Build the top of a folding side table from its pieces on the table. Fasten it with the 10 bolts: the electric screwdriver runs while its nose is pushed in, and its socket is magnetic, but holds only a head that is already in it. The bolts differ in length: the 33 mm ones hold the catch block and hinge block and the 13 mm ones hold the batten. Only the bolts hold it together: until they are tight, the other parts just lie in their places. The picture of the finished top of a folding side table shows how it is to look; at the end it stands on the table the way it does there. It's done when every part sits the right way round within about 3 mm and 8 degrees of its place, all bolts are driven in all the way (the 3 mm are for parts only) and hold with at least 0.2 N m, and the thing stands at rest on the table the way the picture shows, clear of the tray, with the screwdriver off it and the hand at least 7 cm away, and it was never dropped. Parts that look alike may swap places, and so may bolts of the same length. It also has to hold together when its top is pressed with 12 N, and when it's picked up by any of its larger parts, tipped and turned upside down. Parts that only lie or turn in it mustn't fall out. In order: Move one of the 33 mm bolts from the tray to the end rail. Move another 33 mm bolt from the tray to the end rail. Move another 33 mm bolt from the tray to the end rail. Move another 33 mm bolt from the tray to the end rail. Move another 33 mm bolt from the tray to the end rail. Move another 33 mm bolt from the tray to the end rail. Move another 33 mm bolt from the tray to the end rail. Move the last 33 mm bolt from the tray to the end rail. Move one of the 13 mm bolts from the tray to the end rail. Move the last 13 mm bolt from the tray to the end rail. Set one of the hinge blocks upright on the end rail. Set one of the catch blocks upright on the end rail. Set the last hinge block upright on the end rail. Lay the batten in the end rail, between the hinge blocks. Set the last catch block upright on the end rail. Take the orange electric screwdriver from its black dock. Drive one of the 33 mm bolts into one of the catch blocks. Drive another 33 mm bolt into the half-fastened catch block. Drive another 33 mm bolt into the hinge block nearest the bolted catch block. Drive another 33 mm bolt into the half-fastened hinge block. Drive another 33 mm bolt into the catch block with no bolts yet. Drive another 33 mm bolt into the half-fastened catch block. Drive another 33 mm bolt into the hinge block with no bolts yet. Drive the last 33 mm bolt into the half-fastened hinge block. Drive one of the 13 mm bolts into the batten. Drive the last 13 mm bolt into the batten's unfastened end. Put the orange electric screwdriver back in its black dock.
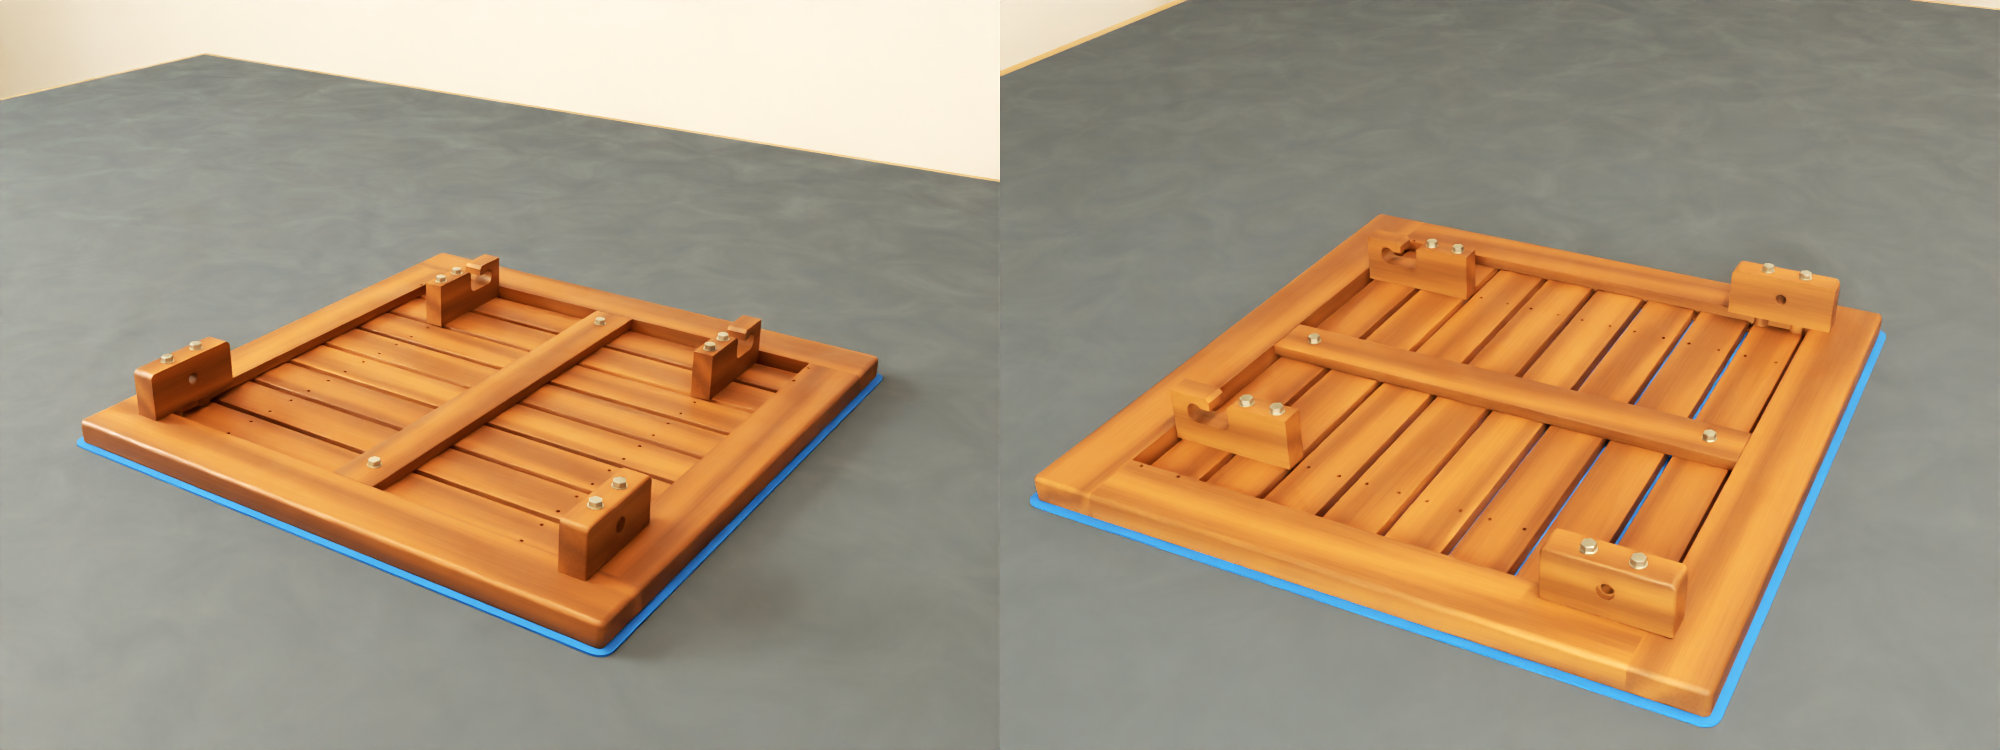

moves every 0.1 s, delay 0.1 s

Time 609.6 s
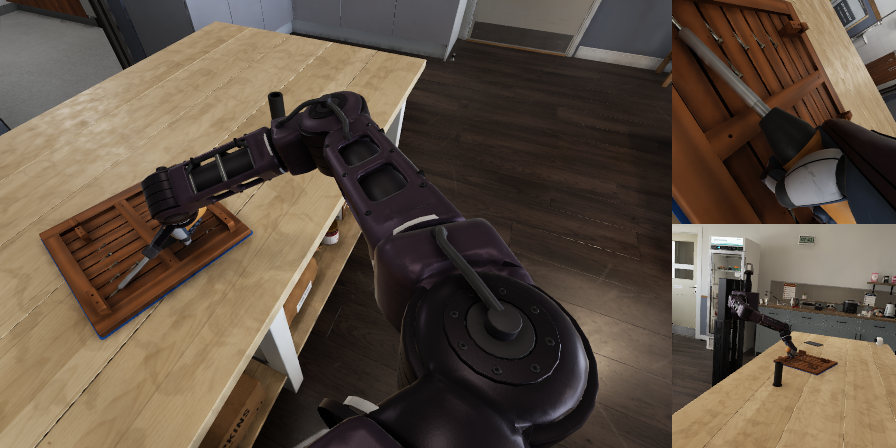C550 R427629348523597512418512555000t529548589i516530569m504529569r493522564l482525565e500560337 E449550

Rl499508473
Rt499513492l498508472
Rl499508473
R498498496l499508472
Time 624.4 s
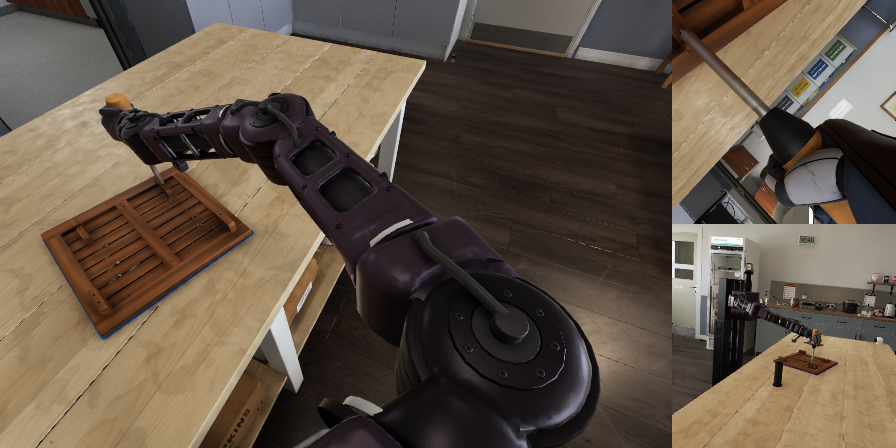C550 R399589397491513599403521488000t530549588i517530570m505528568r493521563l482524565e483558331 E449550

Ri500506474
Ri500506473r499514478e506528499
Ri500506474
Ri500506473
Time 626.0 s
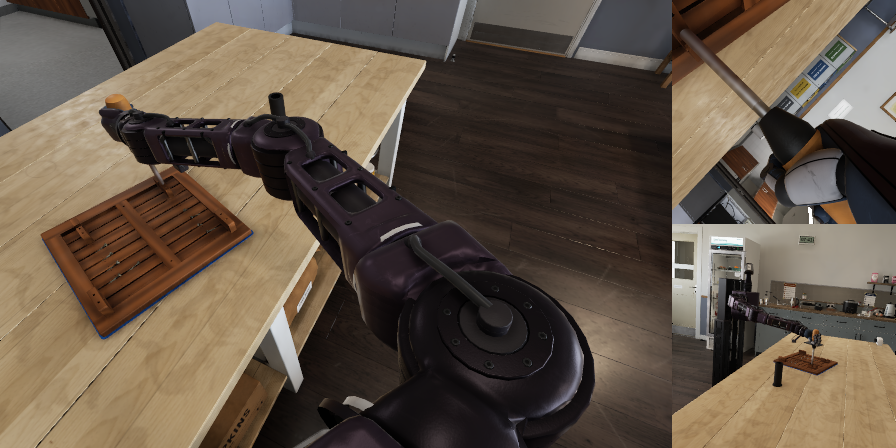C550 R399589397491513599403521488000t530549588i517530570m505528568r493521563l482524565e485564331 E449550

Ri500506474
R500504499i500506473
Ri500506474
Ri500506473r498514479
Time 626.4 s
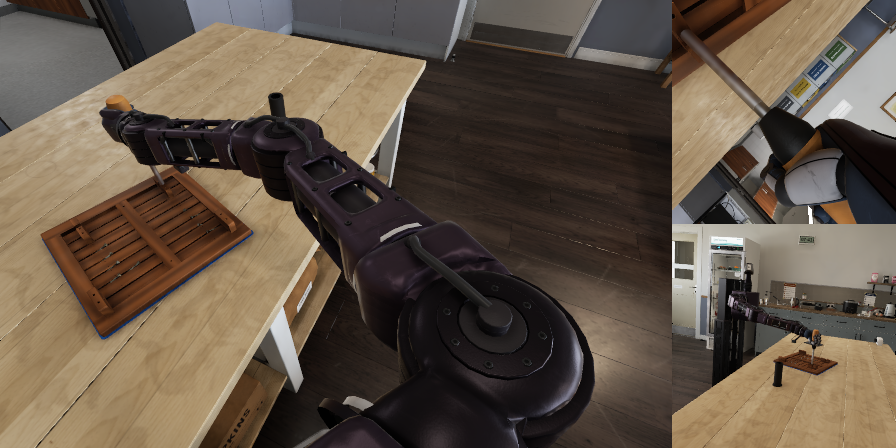C550 R399589397491513599403521488000t530549588i517530570m504528568r493521563l482524565e485565331 E449550

R500503498i500506474
Ri500506473
R500504498i500506474
Ri500506473
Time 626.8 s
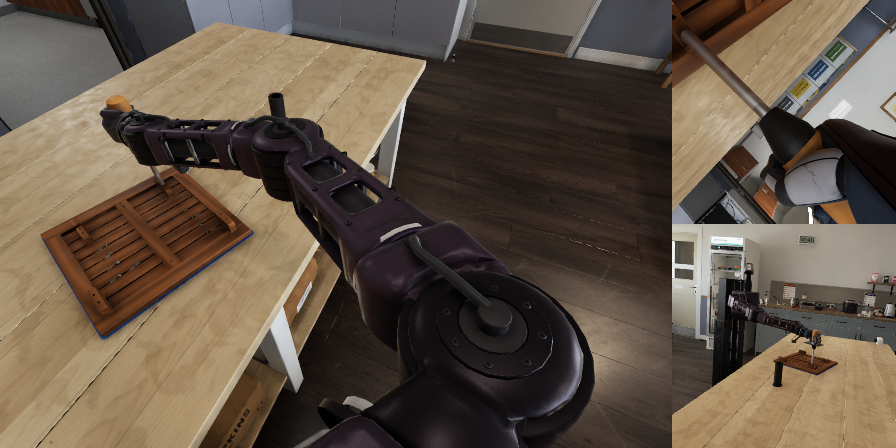C550 R399590397491513599403521488000t530549588i517530570m504528568r493521563l482524565e485565331 E449550

Ri500506474
R500504499i500506473
Ri500506474
hold
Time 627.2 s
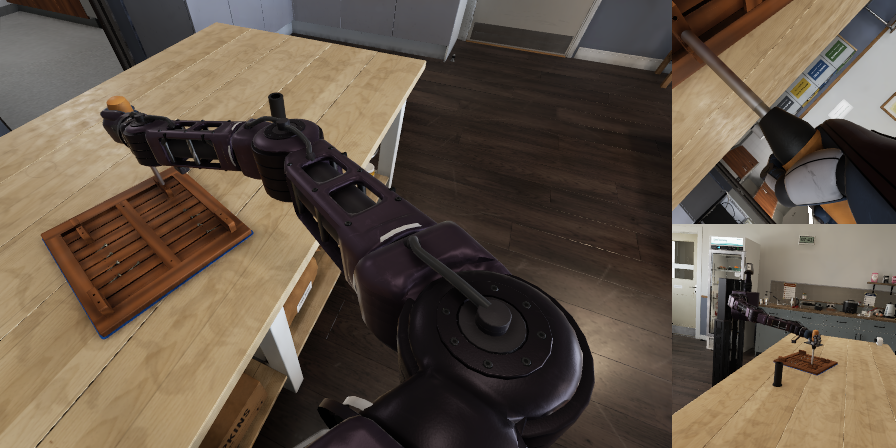C550 R399590397490513599403521488000t530549588i517530570m504528568r493521563l482524565e485565331 E449550

R500504498t499513493
Rm500510474l499509473
hold
hold
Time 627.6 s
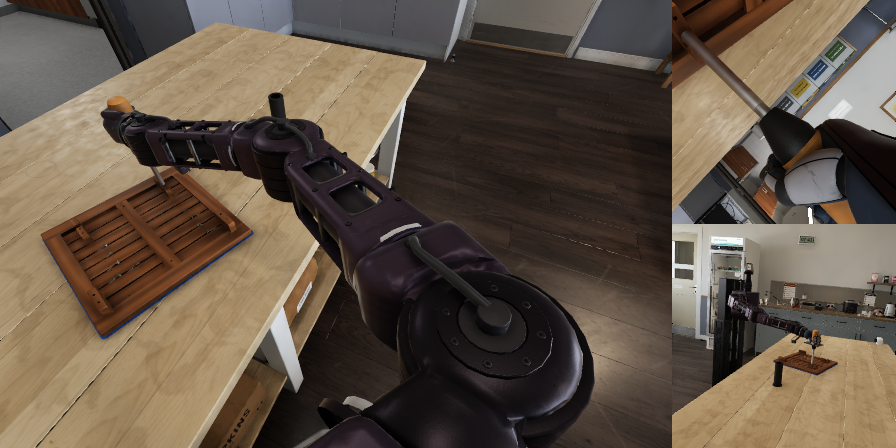C550 R399590397491513599403521488000t531549589i517530570m505526567r493521563l482524565e485565331 E449550

Rt498513492
R500505498
hold
Rt498513492
R499504499
hold
R499505498
hold
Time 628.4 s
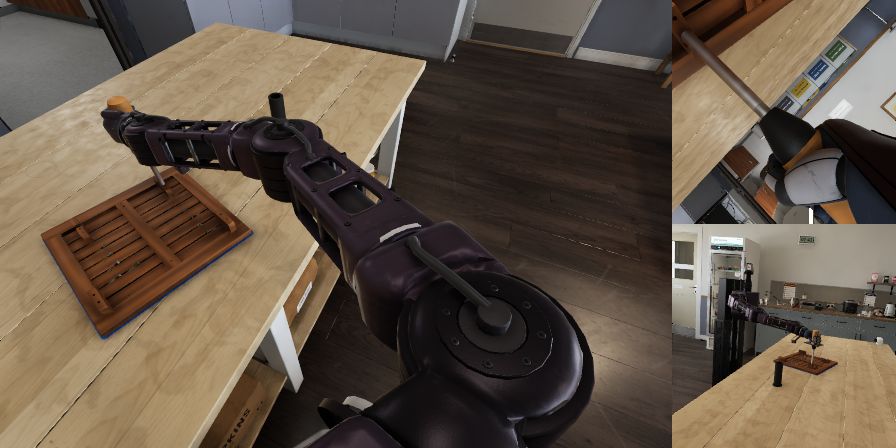C550 R399590397491513599403521488000t531549589i517530570m505526567r493521563l482524565e484565331 E449550

hold
hold
hold
Re502531493
hold
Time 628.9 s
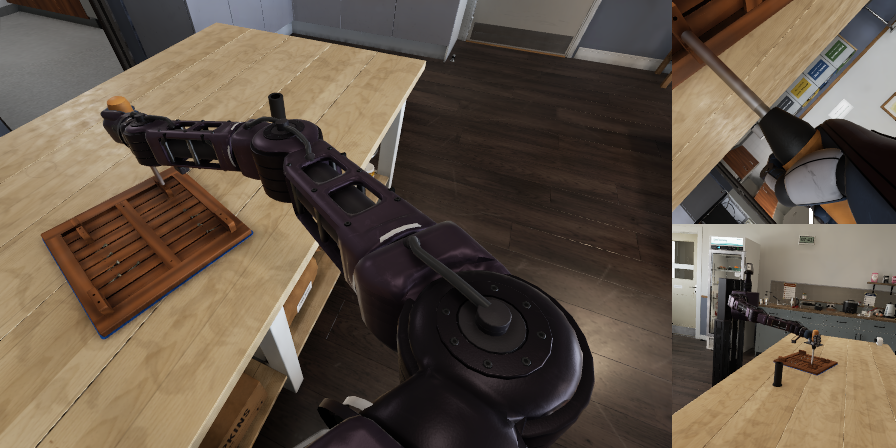C550 R398590397491513599403521488000t530549589i517530570m505526567r493521563l482524565e484565331 E449550

R501505499
hold
hold
hold
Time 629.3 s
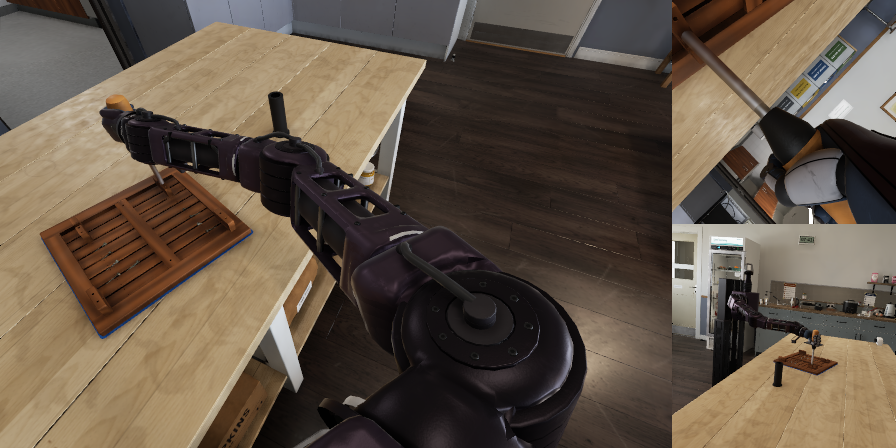C550 R399589397491513599403521488000t530549589i517530570m505526567r493521563l482524565e485571329 E449550

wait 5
Rm499511474
Rr499513478
hold
Rm500511474
hold
R500503498
R500497498
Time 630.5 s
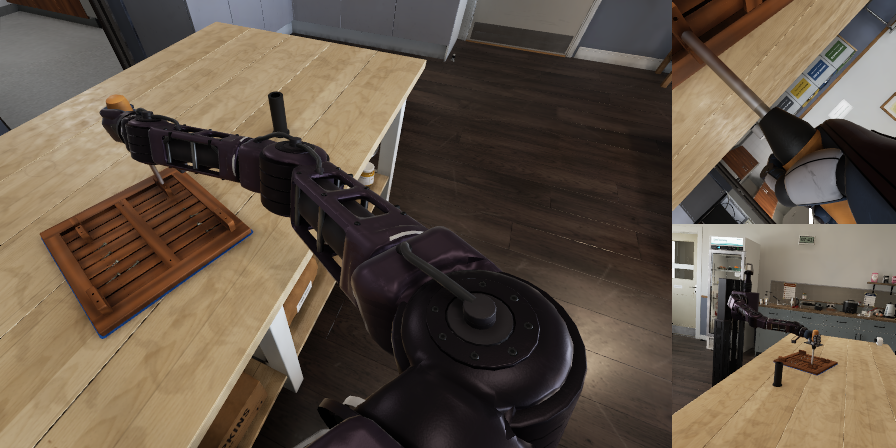C550 R399589397491513599403521488000t530549589i517530570m504526567r493521563l482524565e485571329 E449550

R500492498500500500500l499509473
R500491499499499501500
R501489499497496502500
R502488499495494504500t497513493
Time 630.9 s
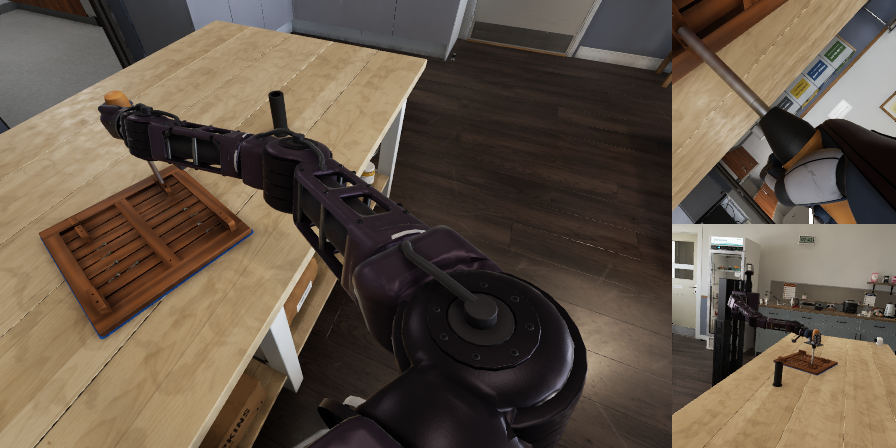C550 R399587397489514599403520487000t531549589i517530570m505526567r493521563l482524565e486570329 E449550

R504494500492492504500r498514479
R503498499488492505500
R503501495485493504500t498513492
R502504489483496503500
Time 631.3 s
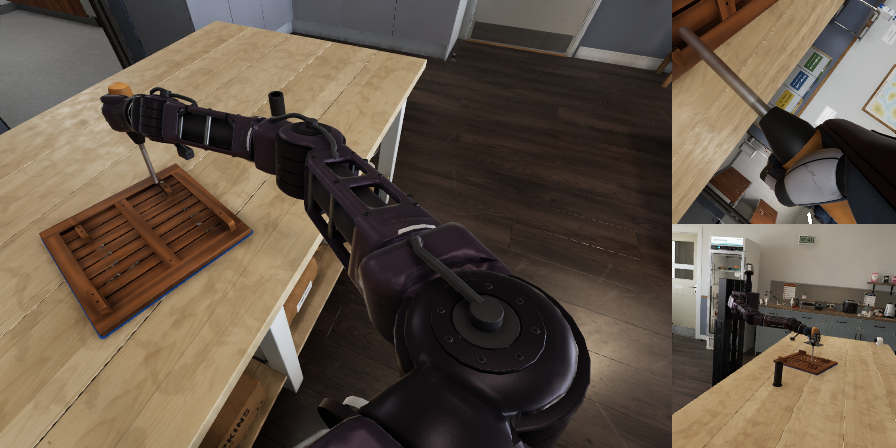C550 R400586397478526594404511474000t530549589i517530570m505526566r493521563l482524565e490567332 E449550

R501506486481499502500
R501508484480500501500
R502509483481501500500l500509473
R504510482481503500500
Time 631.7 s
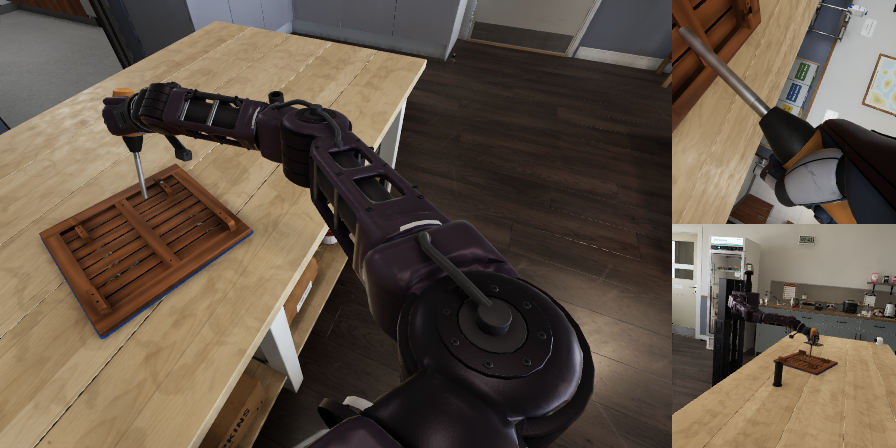C550 R400591391475549583404501471000t530549589i517531570m505525566r493521563l482524565e493563334 E449550

R507511482482506500500e505498502
R510512482484509499500
R512512483485512498500l499509473
R513513483486513498500
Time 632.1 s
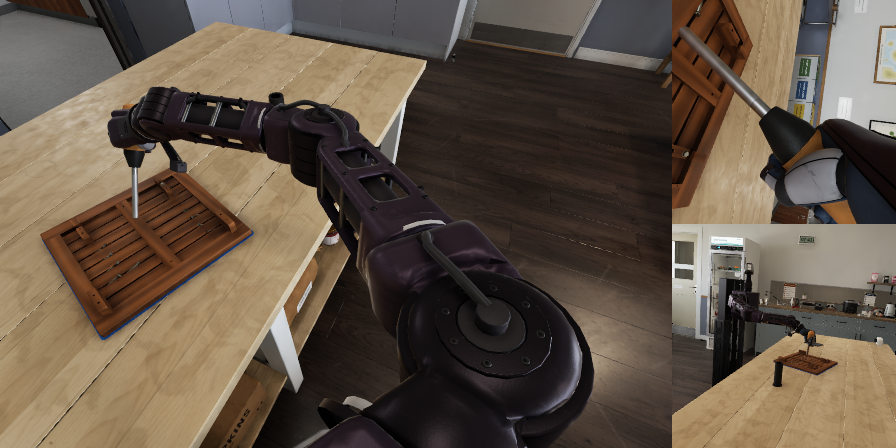C550 R403598384483568571402495482000t530549589i517531570m505525566r493521563l482524565e495563335 E449550

R513512483487514498500
R514511483488515497500
R514512483488515497500m500512475
R514512483488514497500
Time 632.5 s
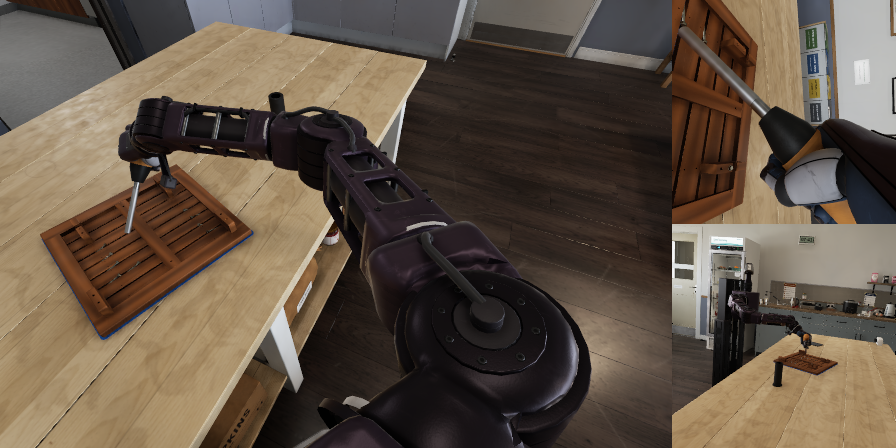C550 R410604377499581559400497504000t530549589i517531570m505525566r493521563l482524565e497566335 E449550

R514512484488514497500
R514513484488514497500
R514514483487515498500
R514513483488515498500
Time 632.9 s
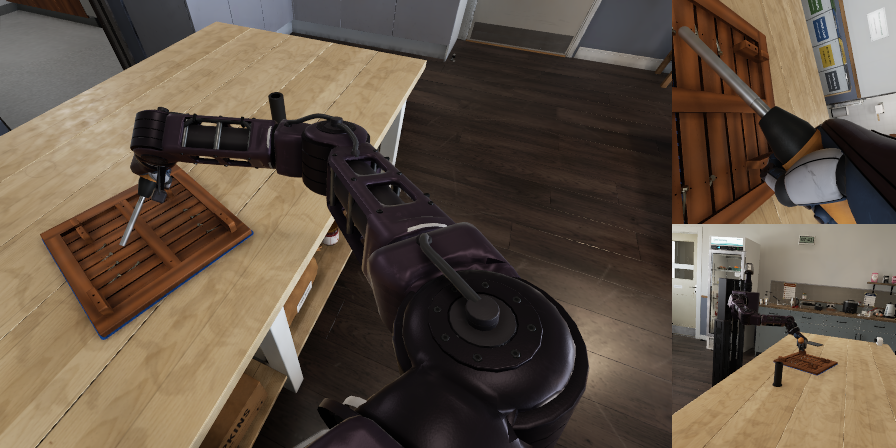C550 R416610370513590542403502525000t530549589i517531570m505525566r493521563l482523565e499568335 E449550

R515515483488515498500
R514518483490514499500
R514520484491513499500
R512517486493512500500
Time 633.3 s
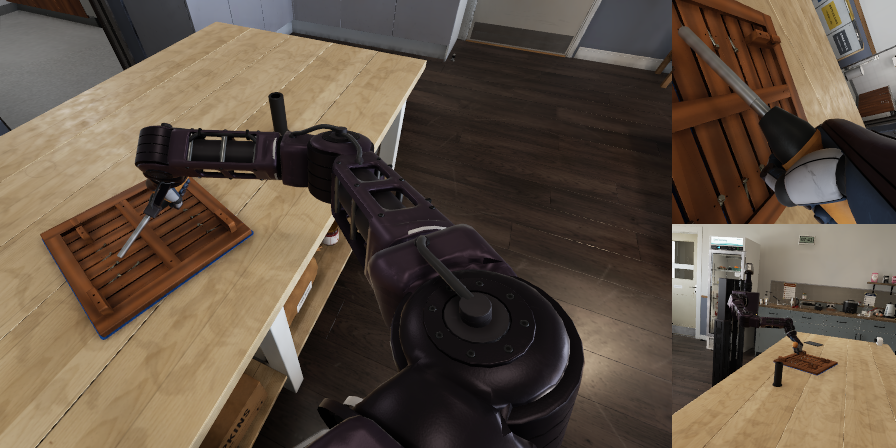C550 R422619363522595524411509544000t530549589i517531570m505525566r493521563l482523564e500571335 E449550

R510515489494510500500e505505500
R507514492496507500500r499514480
R503510495498504500500m500512476
R501504496
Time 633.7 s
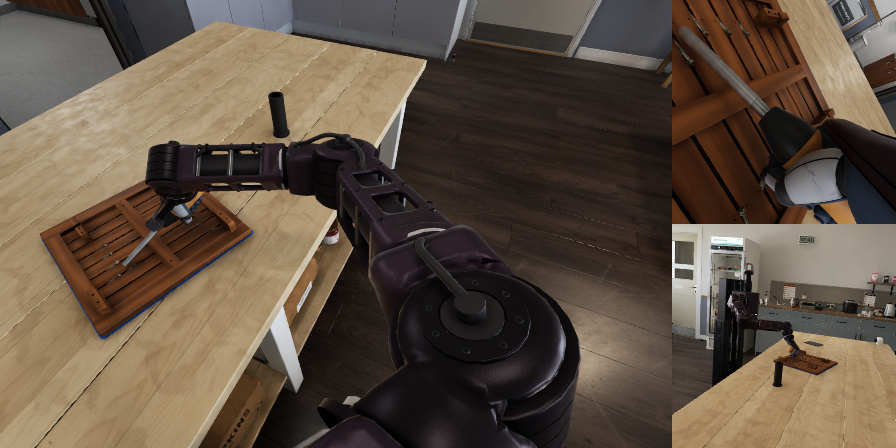C550 R426625359524596513417513555000t530549589i517531570m505525566r493521563l482523564e502574334 E449550

Rr498514480
R500498499
hold
hold
Rt499513492
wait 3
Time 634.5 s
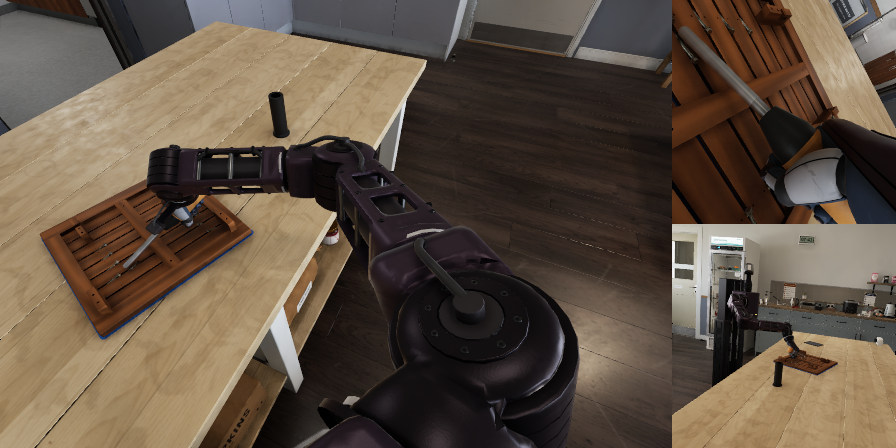C550 R426626358524596513418513555000t531550588i517531570m505525566r493521563l482523564e502575334 E449550

Rm500512477
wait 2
R501500498501500500500
R501502497
R500503497t497513492
R499502496
R498501495
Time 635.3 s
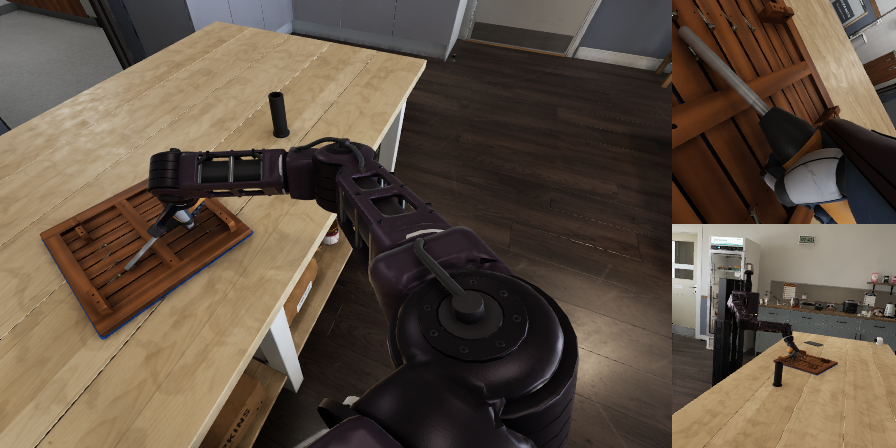C550 R426628358525596514418513555000t531550588i517531570m505525566r493521563l482523564e502576334 E449550

R497500494m499513477
R494500493
R493500492500499500500
R493500493
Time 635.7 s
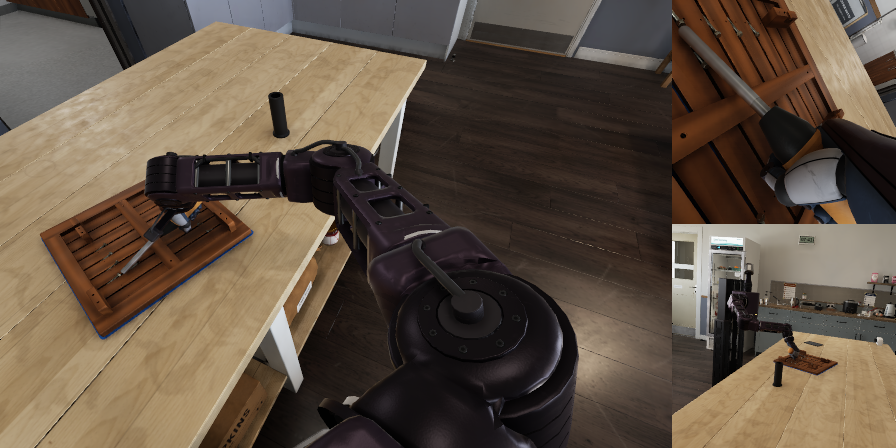C550 R424628356524596513418513555000t530550588i517531570m504525566r493521563l482523565e500576333 E449550

R495500494
R496500495501500500500
R497499496
R498499496m500513478
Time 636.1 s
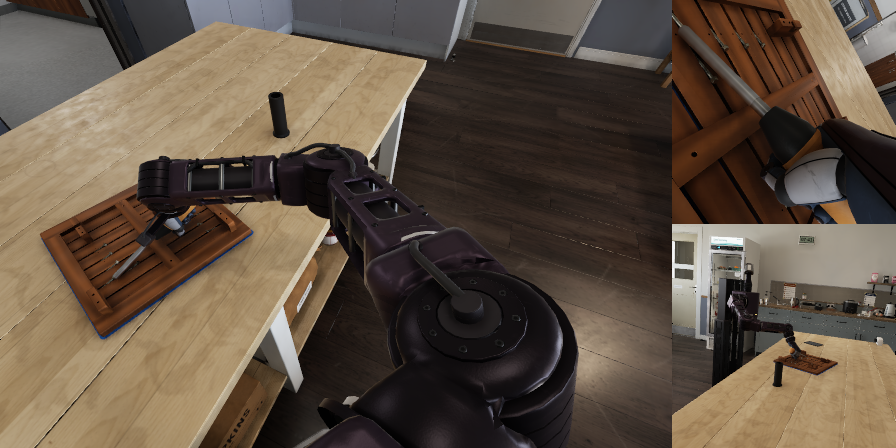C550 R422629354523596513417512555000t530550588i517531570m504525566r493521563l482523565e499577332 E449550

hold
hold
hold
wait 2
R497499496
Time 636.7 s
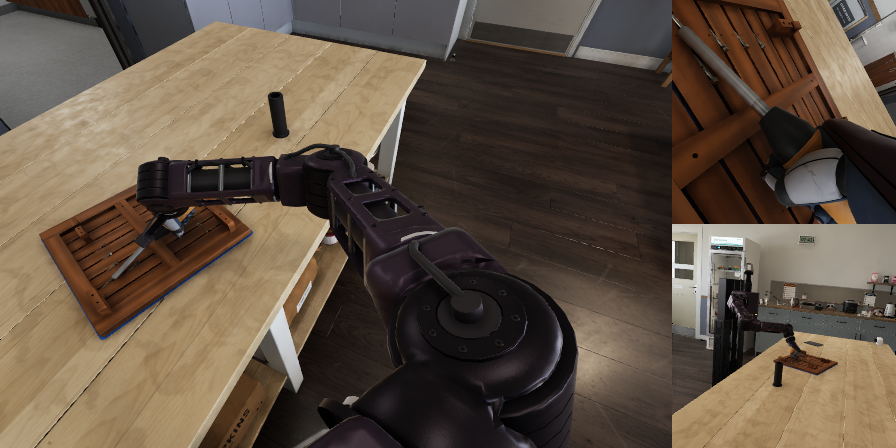C550 R422629354523597513417512555000t530550588i517531570m505525566r493521563l482523565e499577332 E449550

R497499495
hold
R497499495
hold
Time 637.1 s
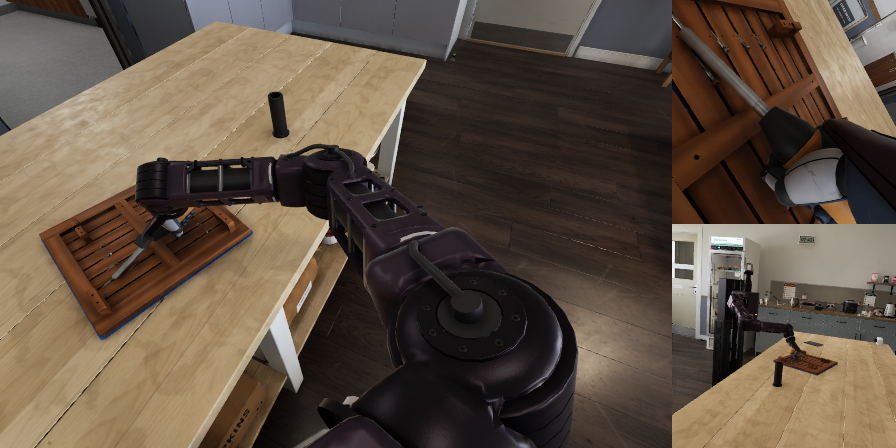C550 R422629353523597513417512555000t530550588i517531570m505525566r493521563l482523565e498577332 E449550

Rr498514481
R497499495
hold
hold
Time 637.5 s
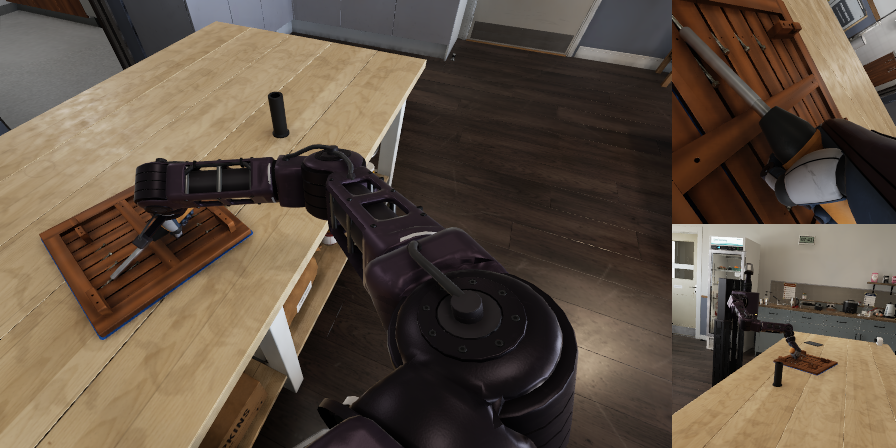C550 R421629353523597513418512555000t530550588i517531570m505525566r493521563l482523565e498577332 E449550

hold
R497499496
hold
hold
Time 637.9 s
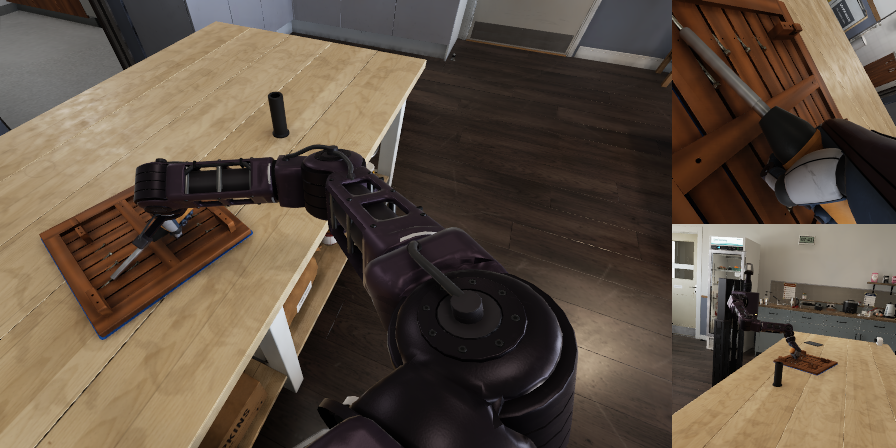C550 R421629353523597513417512555000t530550588i517531570m505525566r493521563l482523565e498577332 E449550

R498499496e498517493
Rr498514480
hold
hold
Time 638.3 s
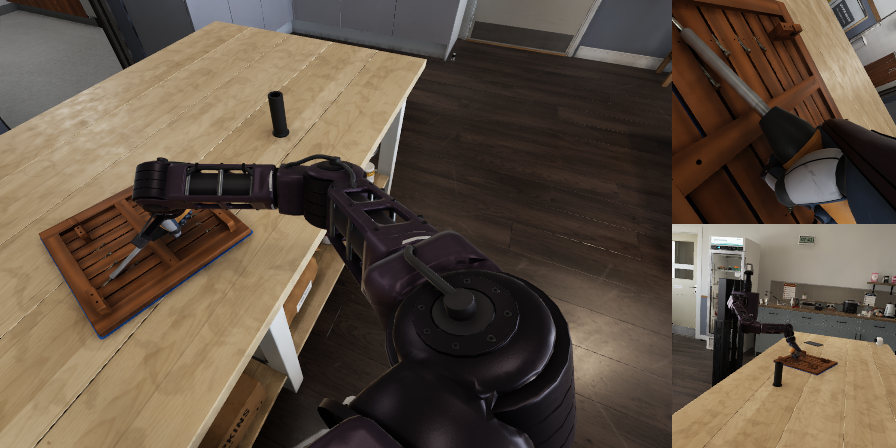C550 R421628353522597512417512555000t530550588i517531570m505525566r493521563l482523565e498581330 E449550

hold
R498499496
hold
Rr499514480
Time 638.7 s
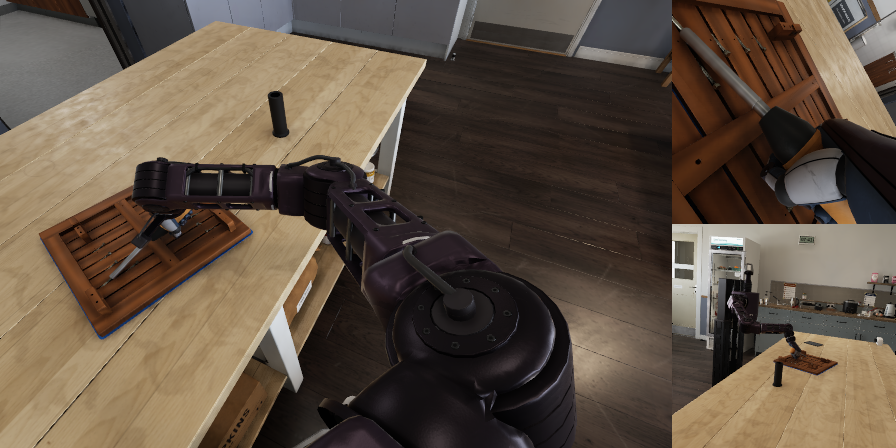C550 R421628353522597513417512555000t530550588i517531570m505525566r493521563l482523565e498581330 E449550

hold
hold
hold
hold
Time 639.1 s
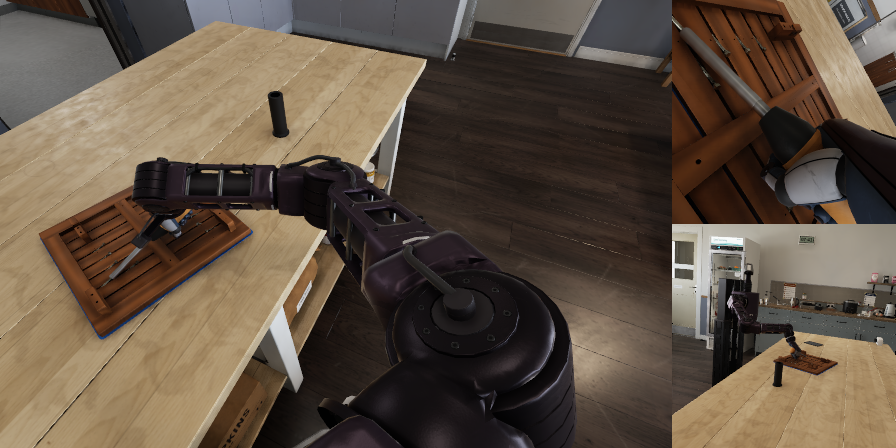C550 R421628353522597513417512555000t530550588i517531570m505525566r493521563l482523565e498581330 E449550

hold
Rm500513479
hold
R500498498
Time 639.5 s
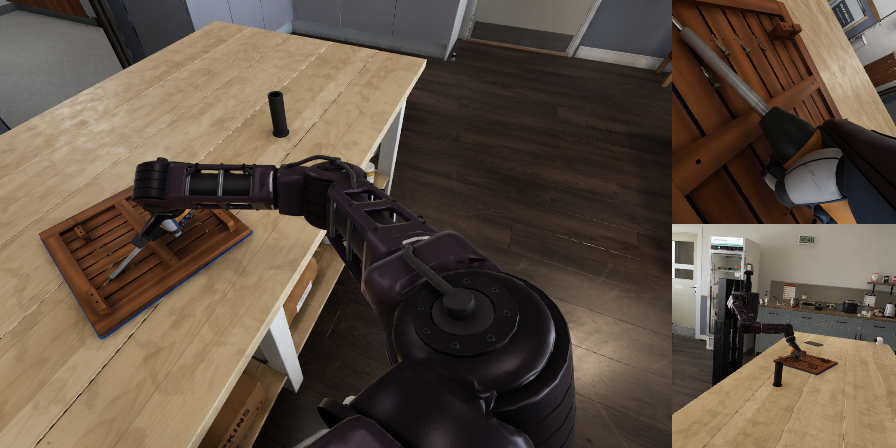C550 R421628353522597513417512555000t530550588i517531570m505525566r493521563l482523565e498581330 E449550

R502498501
R504496503
R505494505
R505489505502499500500i500506473e505491505
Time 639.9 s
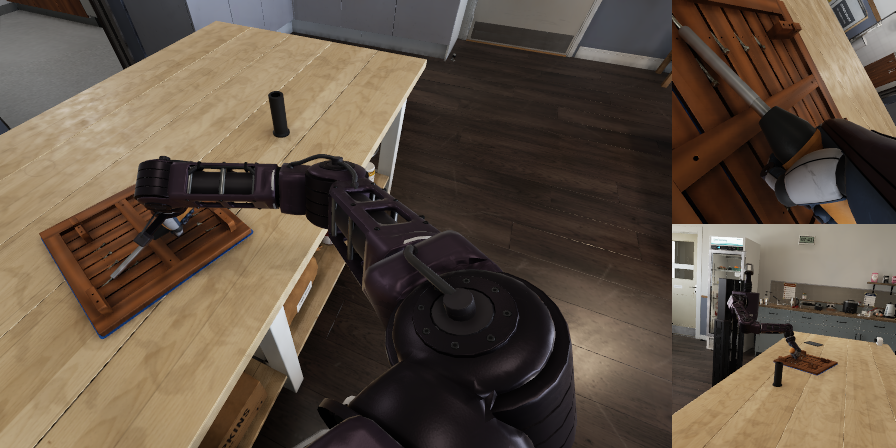C550 R422628354523596513417512555000t530550588i517531570m505525566r493521563l482523565e499581331 E449550

R503485503503498500500i500507474e505486507
R500480502506497501500t498512493i500506473
R498475503509497502500i500506474r498514480
R496468504512495504500i500508473
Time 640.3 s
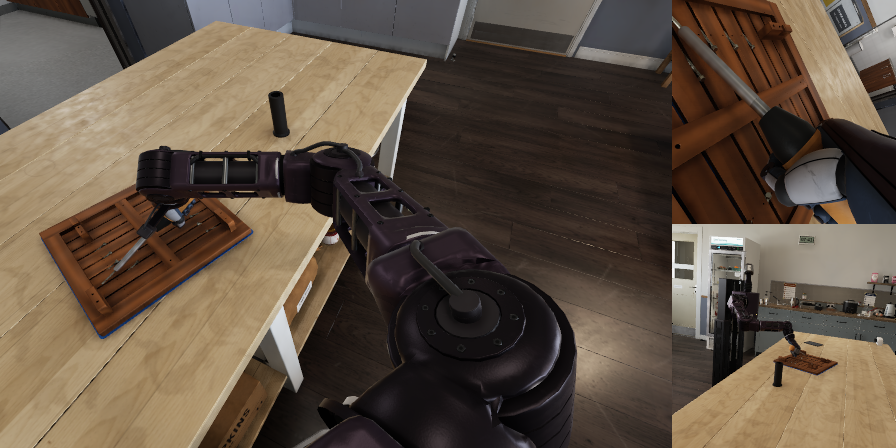C550 R424622356522596519416509553000t530550588i517531570m505525566r493521563l482523565e501576333 E449550

R495463505514493504500i500506473
R494464508515492503500i500506474e504485505
R494468511516492502500
R494473515516491500500
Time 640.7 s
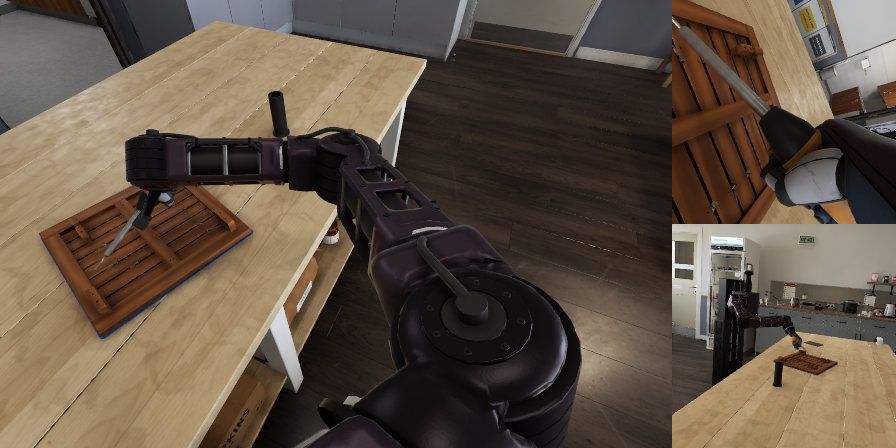C550 R421609360515591539411495545000t530550588i517531570m505525566r493521563l482523565e503572335 E449550

R494476518516491499500i500508473
R493477519516491499500i500506473
R494478517516490499500i500506474
R494477517516490499500
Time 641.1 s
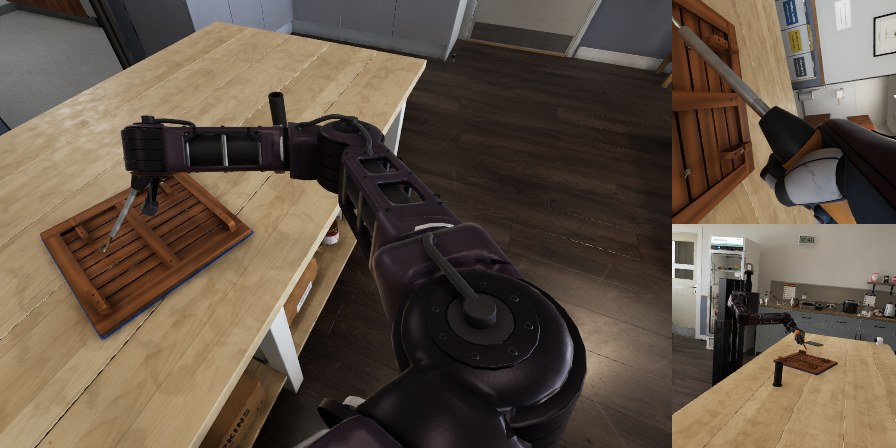C550 R418598369510579561406487531000t530550588i516531570m505525566r493521563l482523565e503568336 E449550

R495478518516491498500
R494478519516492497500
R493479518515493495500i500506473
R491481517515495492500i500507474
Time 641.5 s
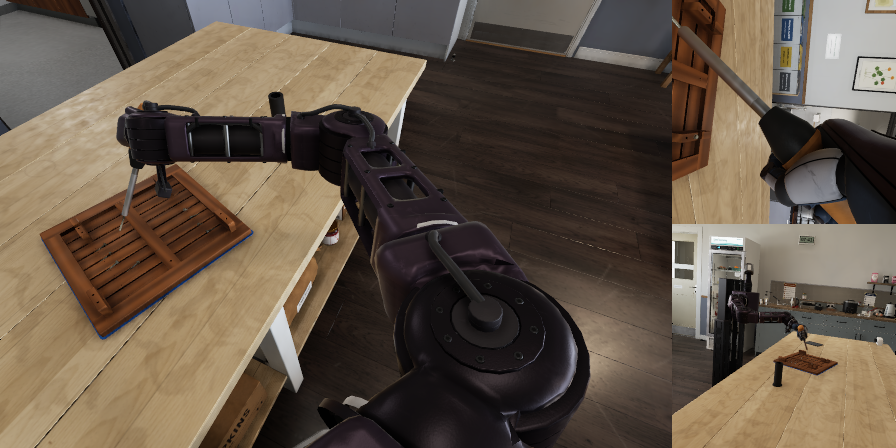C550 R415589378503561579402486515000t530550588i516531570m505525566r493521563l482523565e504565337 E449550

R490483516515498490500i500505473
R490485515514500489500i500506474
R490488513513501488500
R490488513512502487500
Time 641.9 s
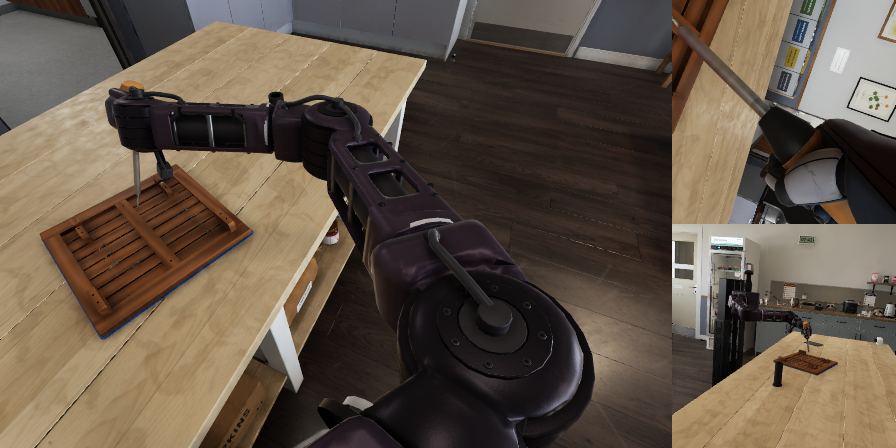C550 R411581387508540592400500509000t530550588i517531570m505525566r493521563l482523564e496561335 E449550

R490489512512502487500
R491491509511503489500i500506473
R492495505509505491500i501507474
R494498501507506492500i500505473
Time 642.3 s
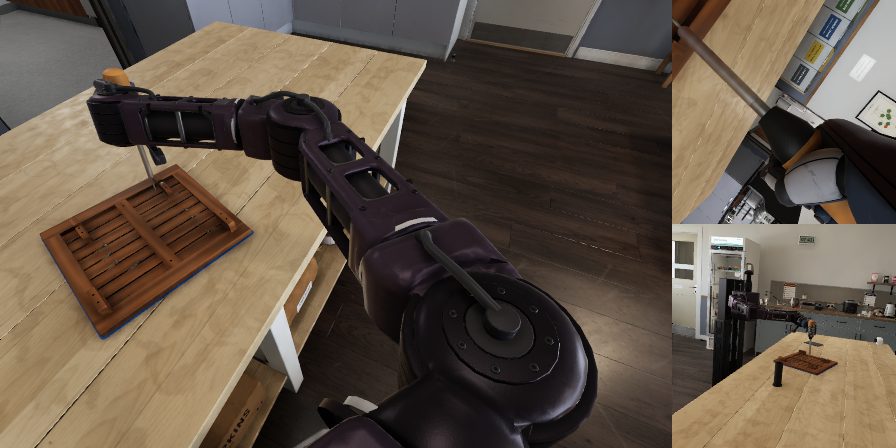C550 R408577392516523596402514513000t530550588i516531570m505525566r493521563l482523564e488559333 E449550

R496501498505505495500i500506474r498513479
R498504497503504497500
R500506497
R500504497
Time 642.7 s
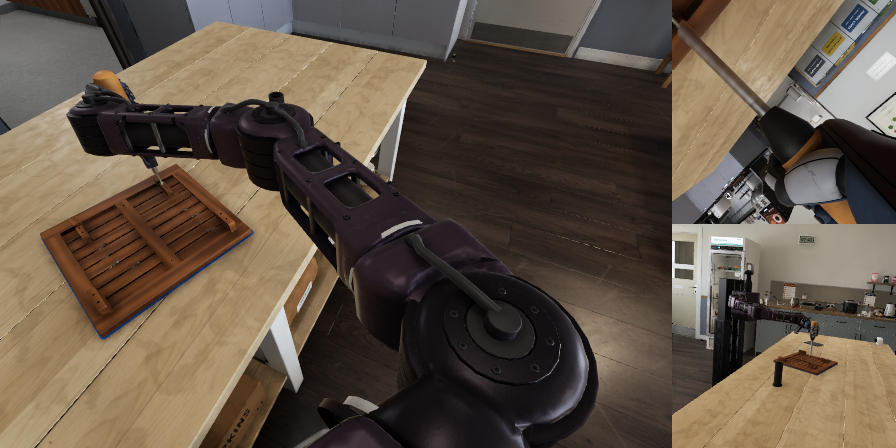C550 R406577393525513596405521522000t530550588i517531570m505525566r493521563l482523564e481559329 E449550

R500501498
hold
Rm499513479
hold
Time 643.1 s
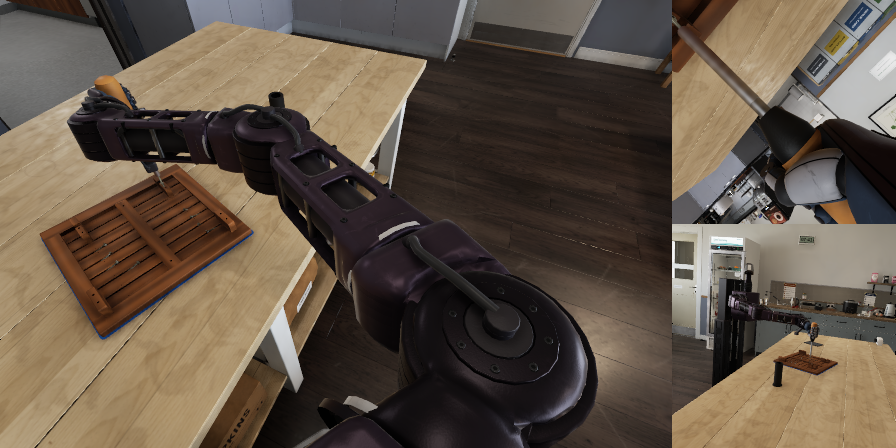C550 R406579393525512596405522522000t530550588i517531570m505525566r493521563l482523564e481560329 E449550

hold
Rt499512492
hold
hold
Rt498512493r499514480
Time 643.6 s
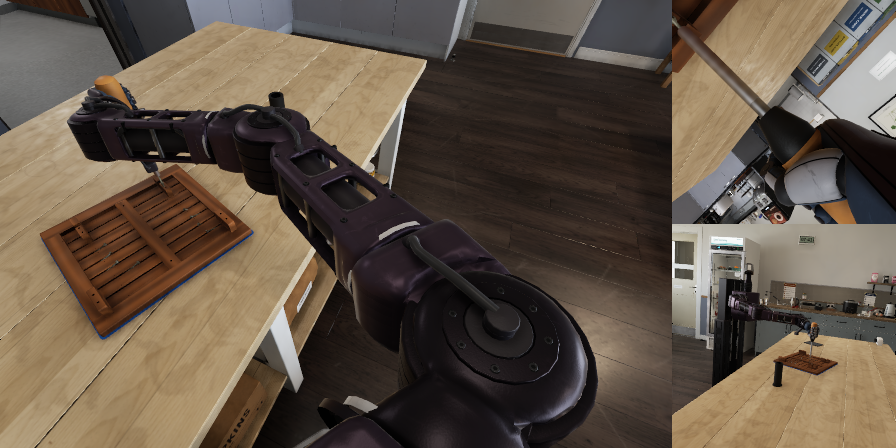C550 R406579393525513596405522522000t531550587i517531570m504525566r493521563l482523564e481560329 E449550

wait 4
R500500500
R500501501m500513479r498514480
R501501501
R501500499
